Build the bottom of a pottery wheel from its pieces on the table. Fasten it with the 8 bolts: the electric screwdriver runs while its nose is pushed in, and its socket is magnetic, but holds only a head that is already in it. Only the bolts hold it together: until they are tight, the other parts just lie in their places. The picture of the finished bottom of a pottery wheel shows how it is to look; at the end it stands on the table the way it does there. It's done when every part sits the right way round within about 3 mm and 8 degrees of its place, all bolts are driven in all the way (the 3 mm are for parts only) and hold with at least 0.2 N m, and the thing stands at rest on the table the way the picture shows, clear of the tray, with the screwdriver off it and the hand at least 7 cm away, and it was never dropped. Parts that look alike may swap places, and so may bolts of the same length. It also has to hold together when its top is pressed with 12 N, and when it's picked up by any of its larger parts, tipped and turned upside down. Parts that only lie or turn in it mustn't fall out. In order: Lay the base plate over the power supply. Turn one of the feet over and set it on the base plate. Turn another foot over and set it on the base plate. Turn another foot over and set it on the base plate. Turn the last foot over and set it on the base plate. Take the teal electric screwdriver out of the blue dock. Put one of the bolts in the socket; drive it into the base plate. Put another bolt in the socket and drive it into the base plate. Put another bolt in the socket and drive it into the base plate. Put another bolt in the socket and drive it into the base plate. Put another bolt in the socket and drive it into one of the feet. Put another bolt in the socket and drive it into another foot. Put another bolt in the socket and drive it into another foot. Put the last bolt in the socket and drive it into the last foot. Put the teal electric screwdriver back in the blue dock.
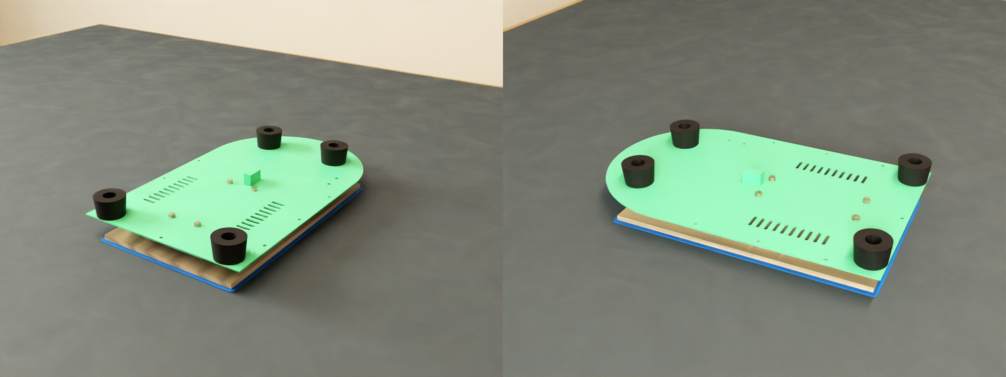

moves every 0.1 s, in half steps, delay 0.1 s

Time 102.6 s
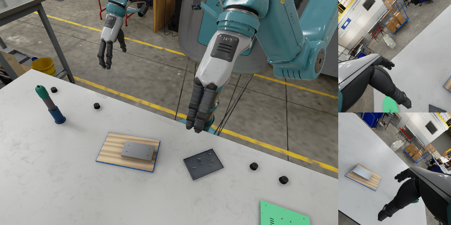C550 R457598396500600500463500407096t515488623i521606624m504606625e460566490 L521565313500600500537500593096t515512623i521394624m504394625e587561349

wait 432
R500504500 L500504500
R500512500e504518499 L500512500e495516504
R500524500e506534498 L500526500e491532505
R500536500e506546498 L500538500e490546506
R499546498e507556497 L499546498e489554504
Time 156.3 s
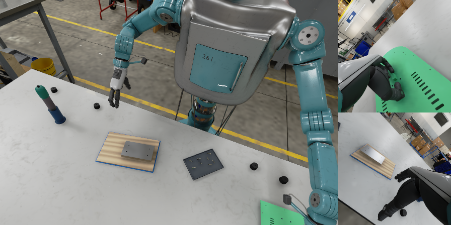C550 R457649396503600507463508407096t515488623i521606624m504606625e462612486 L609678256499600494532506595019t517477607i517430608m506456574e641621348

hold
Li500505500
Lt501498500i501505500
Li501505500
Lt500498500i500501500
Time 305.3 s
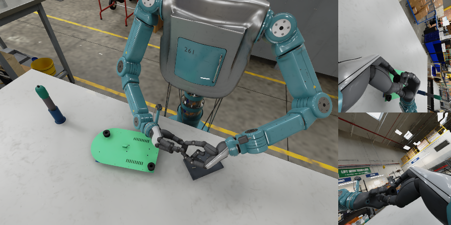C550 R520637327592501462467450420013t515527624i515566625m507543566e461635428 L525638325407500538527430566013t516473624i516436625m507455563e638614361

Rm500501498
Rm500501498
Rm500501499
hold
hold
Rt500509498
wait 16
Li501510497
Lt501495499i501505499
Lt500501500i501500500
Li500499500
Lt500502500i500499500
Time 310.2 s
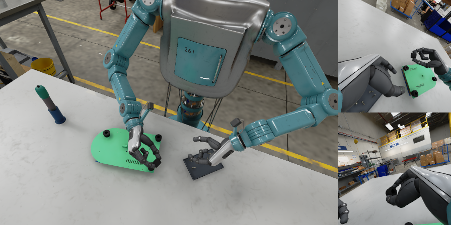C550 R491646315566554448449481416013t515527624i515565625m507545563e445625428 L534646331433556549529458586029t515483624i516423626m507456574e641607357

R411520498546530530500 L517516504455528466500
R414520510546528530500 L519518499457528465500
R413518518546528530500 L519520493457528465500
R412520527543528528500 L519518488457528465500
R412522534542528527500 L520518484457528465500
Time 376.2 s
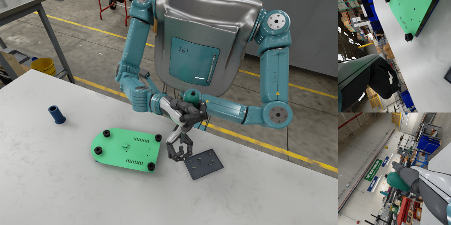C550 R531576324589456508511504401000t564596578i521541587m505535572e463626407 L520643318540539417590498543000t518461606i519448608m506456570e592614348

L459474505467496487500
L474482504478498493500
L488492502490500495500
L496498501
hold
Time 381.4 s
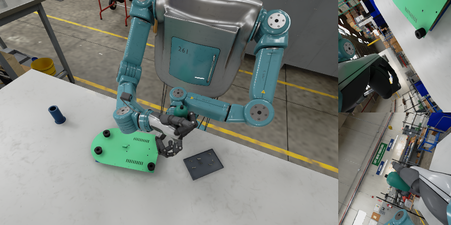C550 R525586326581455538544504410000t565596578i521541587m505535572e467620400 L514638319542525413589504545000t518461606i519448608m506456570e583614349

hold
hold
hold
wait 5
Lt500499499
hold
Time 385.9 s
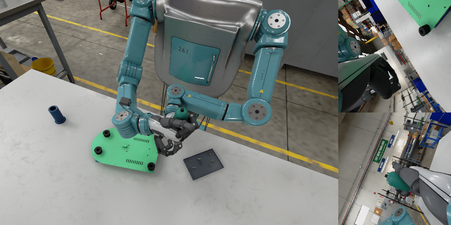C550 R525587326580456540546504411000t565596578i521541587m505535572e467619399 L514635318547525415587503549000t518461606i519448608m506456570e580614349

L500510500
L501512502
L501512502
L500508500i500502499
L500504500
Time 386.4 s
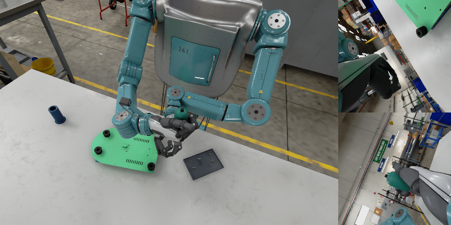C550 R525587326580455540546504411000t565596578i521541587m505535572e467619399 L514638318547525415587503549000t518460606i519449607m506456570e580615350

hold
hold
L500500500
hold
hold
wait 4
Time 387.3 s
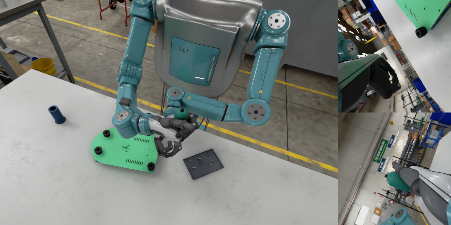C550 R525587326580456540546504411000t565596578i521541587m505535572e467619399 L514638318547525415587503549000t518460606i519449607m506456570e580615350

hold
hold
hold
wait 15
R500496500 L500502500t500501500i500499500m500500501
R500494500 Lt500504500i499494500m500500502
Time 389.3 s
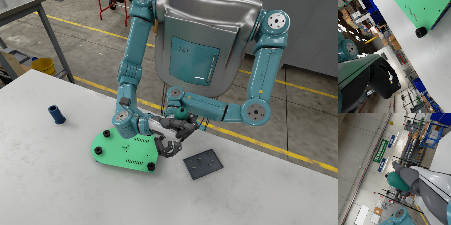C550 R525587326580456540546504411000t565596578i521541587m505535572e467619399 L514638318547525415587503549000t518460606i519449607m506457570e580615350

R500490500 L499506503t500506501i499491500
R500484500 L498508505m500500502
R500476500 L494508511m500500502
R499470503 L492506518
R495468508498502501500 L498506522503500501500
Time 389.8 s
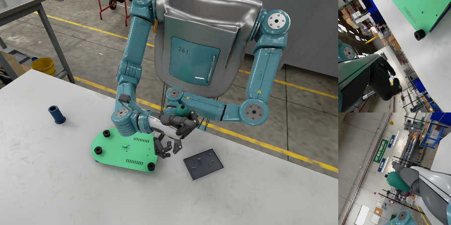C550 R525581326580456540546504411000t565596578i521541587m505535572e466618398 L512640321547525415587503549003t518466606i518440608m506457574e579616351

R489472515500504500500 L509510522508500505500
R478480526500510500500 L532514516515500511500e535504495
R467488536500512500500 L555518504521500515500
R459500544499514503500e453532557 L573524495526500518500
R460510546498518501500 L585526493529500519500
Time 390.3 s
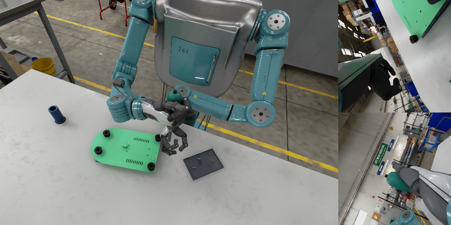C550 R518578333584456533538504408000t565596578i521541587m505535572e458624407 L523645323543543420587505549003t518466606i518440608m506457574e591618350

R463528538500520500500 L592524495529500519500
R470544527500520500500 L597524497528500517500e621478507
R478558510500524500500 L594524500525500516500
R483564500498528501500 L585524499525500516500
R485564499498532501500 L561528502528500517500
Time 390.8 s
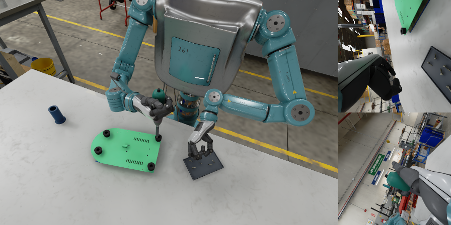C550 R511590338589456514517504401000t565596578i521541587m505535572e457633424 L547652323533567434586506550003t518466606i518440608m506457574e623612353

R484558504500536500500 L531530503529500521500
R482556505500538500500m501502491e525530565 L494534511535500525500e525484503
R483556506500538500500 L463538516540500525500
R481556507500538500500 L450542519543500528500
R481554507500536500500m500502490 L452546521544500530500
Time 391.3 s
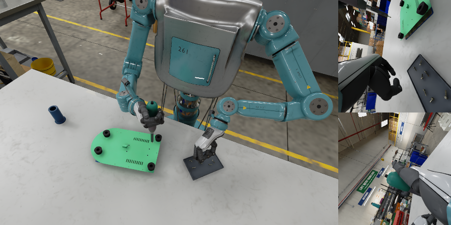C550 R505607338587455480479503402000t565596578i521541586m505534572e466642440 L542664328513593464584508553003t518466606i518440608m506457574e629609355

R486550508501530502500 L468548517541500529500
R488548507501524502500 L481550512537502524500
R491542505500516500500i501499489 L491546505529502521500
R497538503500508500500 L496540501521500516500
R500532500 L501530497514500509500
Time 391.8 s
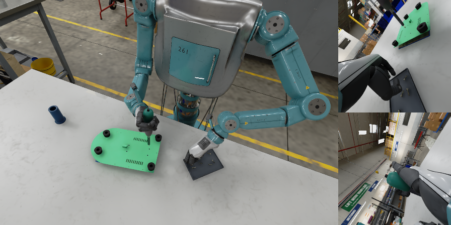C550 R503619339583455466464504407000t565596578i521541586m504534571e479644449 L537676331495599491583509555003t518466606i518440608m506457574e630610356

R500526500 L501518497509500507500
R501520502e501500502 L501508497
R503512501 L501504502503500501500
hold
Re492500501
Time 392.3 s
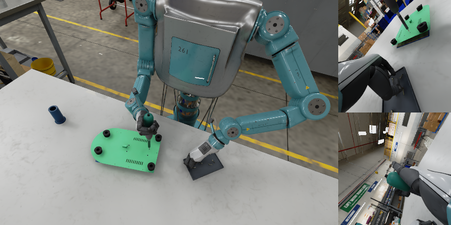C550 R503623339583455466464504407000t565596578i521541586m504534571e480644448 L537678331493600495583509556003t518466606i518440608m506457574e630611357

R500500500
hold
hold
hold
hold
hold
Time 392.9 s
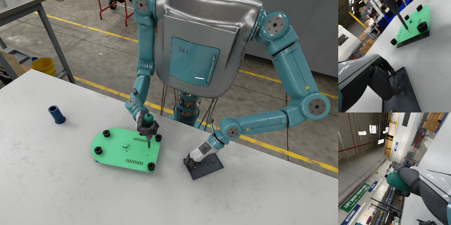C550 R503623339583455466464504407000t565596578i521541586m504534571e480644449 L537678331493600495583509556003t518466606i518440608m506457574e630611357

hold
hold
hold
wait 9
R503502501
R503504501
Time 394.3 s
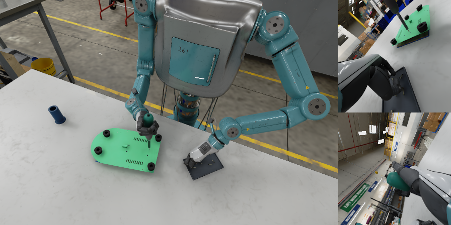C550 R503623339583455466464504407000t565596578i521541586m504534571e480644449 L537678331493600495583509556003t518466606i518440608m506457574e630611357

R503506501
hold
R501502502
R498500501
hold
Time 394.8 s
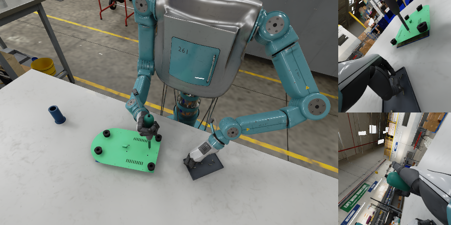C550 R503624339583455466464504407000t565596578i521541586m504534571e480644449 L537678331493600495583509556003t518466606i518440608m506457574e630611357

R501500497
R503502501
hold
R499500503
R497498499
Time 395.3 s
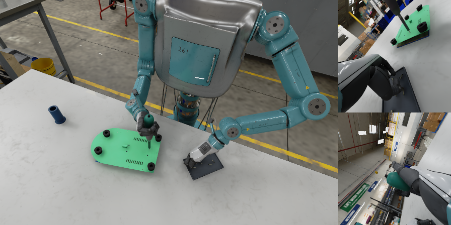C550 R503625339583455466464503407000t565596578i521540586m504534571e480644449 L537678331493600495583509556003t518466606i518440608m506457574e630611357

R499500498
R504500499
hold
R501498502
hold
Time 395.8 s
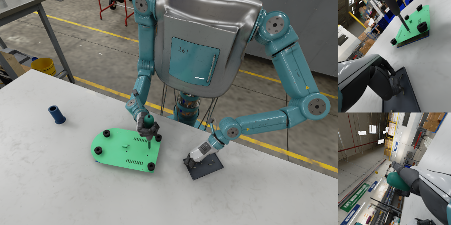C550 R503625339583455466464504407000t565596578i521540586m504534571e480644449 L537678331493600495583509556003t518466606i518440608m506457574e630611357

R500500500
R501502497
hold
R500500500
R500500500
hold
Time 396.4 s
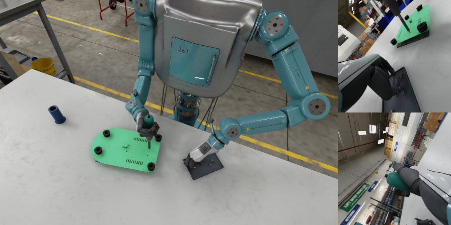C550 R503625339583455466464504407000t565596578i521540586m504534571e481644449 L537678331493600495583509556003t518466606i518440608m506457574e630611357

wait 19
R499500503
hold
R499502503
R500504500
R500504500
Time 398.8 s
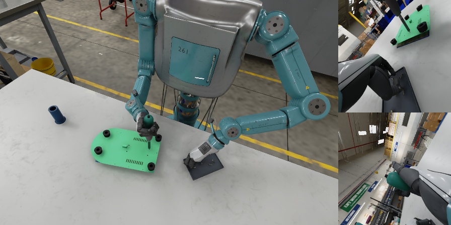C550 R503626339583455466464503407000t565596578i521540586m504534571e481644449 L537678331493600495583509556003t518466606i518440608m506457574e630611357

R500502500
hold
R500500500
R498500501e491498504
R496500501e484498504
R499500498e484500502 L500500500
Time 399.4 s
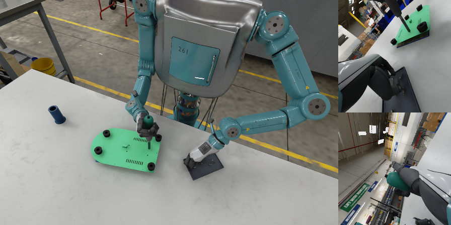C550 R502626339583455466464503407000t565596578i521540586m504534571e480644449 L537678331493600495583509556003t518466606i518440608m506457574e630610357

R503500497
R502502499
R501502504
R499502503
R497502499
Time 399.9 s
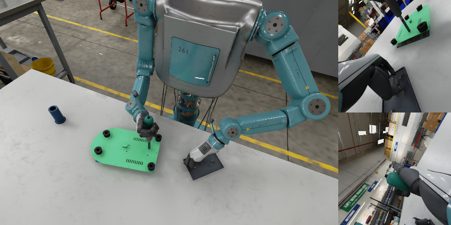C550 R503627339583455466464503407000t565596578i521540586m504534571e479644449 L537678331493600495583509556003t518466606i518440608m506457574e630610357

hold
R500502500
hold
R500502500
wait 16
R500504500
R500506500
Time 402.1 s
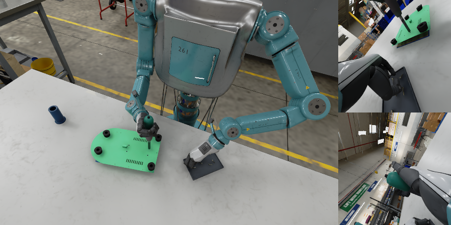C550 R503627339583456466464503407000t565596578i521540586m504534571e479644449 L537678331493600495583509556003t518466606i518440608m506457574e630610357

R500510500
R500510500
R500510500
hold
hold
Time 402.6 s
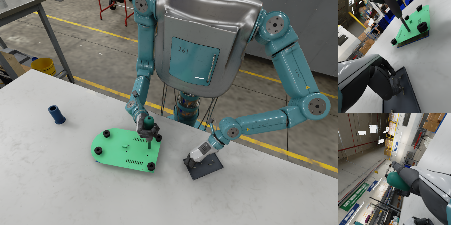C550 R503628339583456466464503407000t565596578i521540586m504534571e479644449 L537678331493600495583509556003t518466606i518440608m506457574e630610357

hold
hold
hold
hold
R497508499
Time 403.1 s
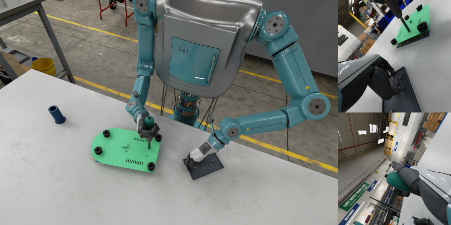C550 R503628339583456466464503407000t566596578i521540586m504534571e479644449 L537678331493600495583509556003t518466606i518440608m506457574e630610357

hold
R498508501
R498506501e499500503
R497502499
R496498500
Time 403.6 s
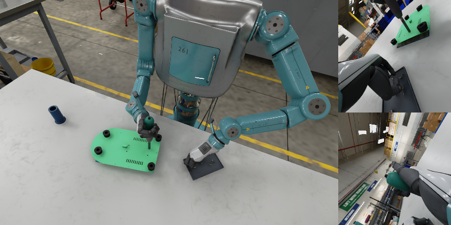C550 R503628339583456466464503407000t566596578i521540586m504534571e479644449 L537678331493600495583509556003t518466606i518440608m506457574e630610357

R498498501
R498498501
hold
hold
hold
R500500500
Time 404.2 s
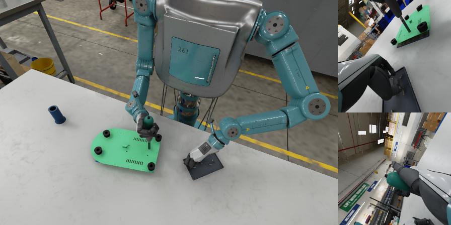C550 R503627339583456466464503407000t565596578i521540586m504534571e478644449 L537678331493600495583509556003t518466606i518440608m506457574e630610356

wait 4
R500504500
R500506500
hold
R498506501
R498506501
hold
hold
R497506499
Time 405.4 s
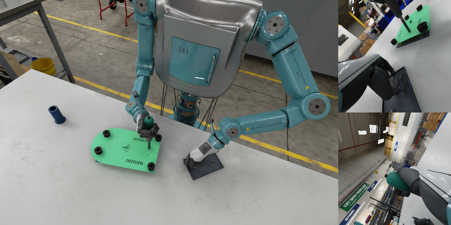C550 R503627339583456466464503407000t565596578i521540586m504534571e479644449 L537678331493600495583509556003t518466606i518440608m506457574e630610357

hold
R498506501502502499500
hold
hold
Re526500494
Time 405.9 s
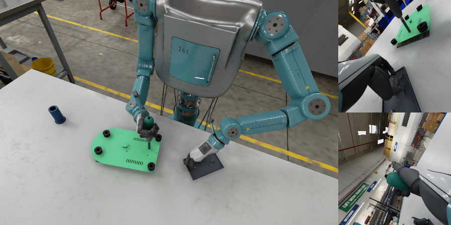C550 R503628339583456466463504407000t566596578i521540586m504534571e479644449 L537678331493600495583509556003t518466606i518440608m506457574e630610357

Re526500494
R498508501e526500494
hold
R500506500
R497508499
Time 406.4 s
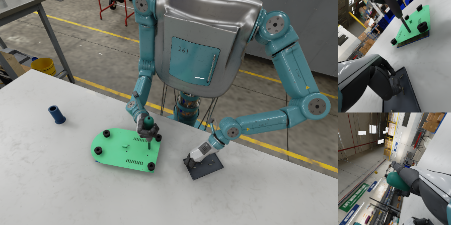C550 R503628339583456466463503407000t566596578i521540586m504534571e482644448 L537678331493600495583509556003t518466606i518440608m506457574e630610357

hold
R500506500
R500506500
R498508501
hold
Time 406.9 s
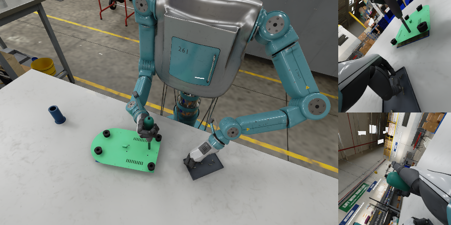C550 R503628339583456466463504407000t566596578i521540586m504534571e482644448 L537678331493600495583509556003t518466606i518440608m506457574e630610357

hold
hold
R498508501
hold
hold
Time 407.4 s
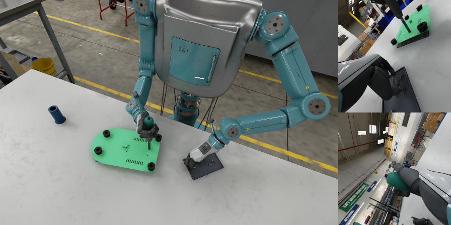C550 R503628339583456466463503407000t566596578i521540586m504534571e482644448 L537678331493600495583509556003t518466606i518440608m506457574e630610357

hold
R500508500
hold
hold
hold
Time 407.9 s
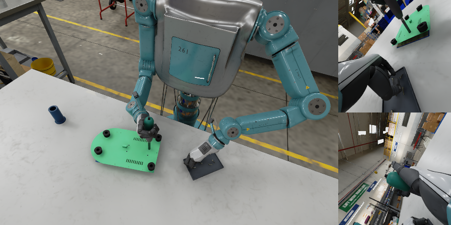C550 R503629339583456466463503407000t566596578i521540586m504534571e482644448 L537678331493600495583509556003t518466606i518440608m506457574e630610357

hold
R498508501i500499489m501503490
Ri500500489m501504490
hold
hold
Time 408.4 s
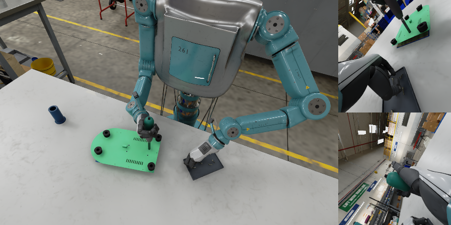C550 R503629339583456466463504407000t566596578i521539586m505533570e482644448 L537678331493600495583509556003t518466606i518440608m506457574e630610357

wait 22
L497502503
L493504505500502500500
L491506505
L492506507500502500500
L492506507
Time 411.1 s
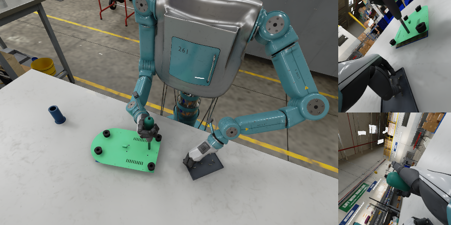C550 R503629339583456465463504407000t566596578i521539586m505533570e482644448 L536679332493600495583509555003t518466606i518440608m506457574e629611357

R497508499 L494506507
L496508506
L497510503
L498510501
L500508500
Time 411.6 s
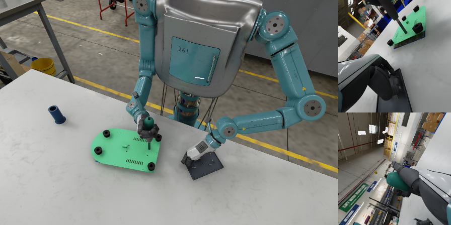C550 R503629339583456465463504407000t566596578i521539586m505533570e482644448 L535681334492600495583509554003t518466606i518440608m506457574e628613357

hold
L501504497
Lt500501500
L500500500
hold
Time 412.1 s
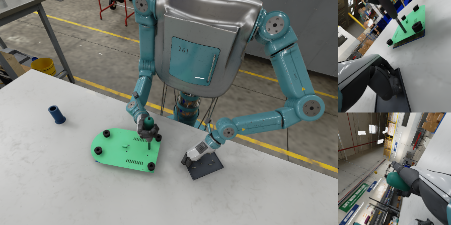C550 R503629339583456465463504407000t566596578i521539586m505533570e482644448 L535681334493600495583509554003t518466606i518440608m506457574e628613357

hold
L499500498
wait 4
Lt500498500i500502500
Lt500495500i501505500
hold
Li501505500
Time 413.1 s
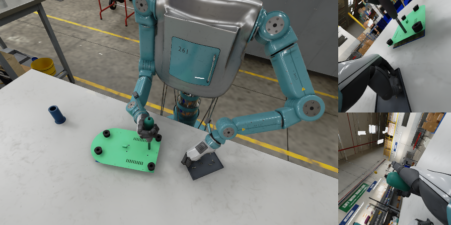C550 R503629339583456465463504407000t566596578i521539586m505533570e482644448 L535681334492600495583509554000t518463606i519444608m506457574e628613357

Li500505500
Lt500499500i500505500
Lt500498500i500503500
Lt500497500
Lt500500499i500501499
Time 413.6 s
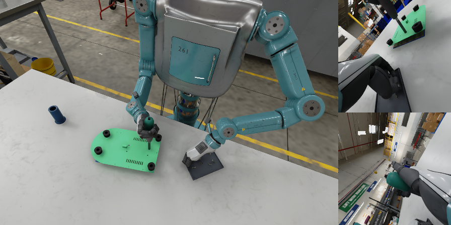C550 R503629339583456465463504407000t566596578i521539586m505533570e482644448 L535681334492600495583509554000t518461607i519448608m506457574e628613357

Li500502499m500500499
Lm500500498
Lt500499500m500500497
hold
hold
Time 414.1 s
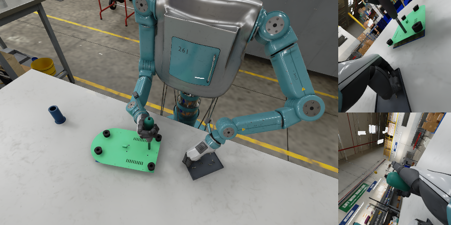C550 R503629339583456465463504407000t566596578i521539586m505533570e482644448 L535681334492600495583509554000t518462606i519449608m507456571e628613357

hold
hold
hold
Lm500500499
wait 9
R498506501
R498504501 L500498500
R497498499e489500500 L499492498499502498500
R498490501e479500502 L499484498
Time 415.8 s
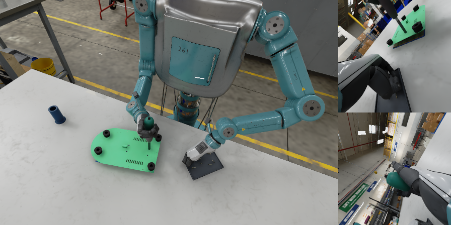C550 R503628339583456465463504407000t566596578i521539586m505533569e481644449 L535681334493600495583509554000t518462606i519449608m507456570e628613357

R496482501 L497478497497500497500
R496470501 L495468491489500494500
R500462500 L490458485480500486500
R505456496501498502500 L483452479468502478500
R509444490501494502500e463496487 L478450476459502473500
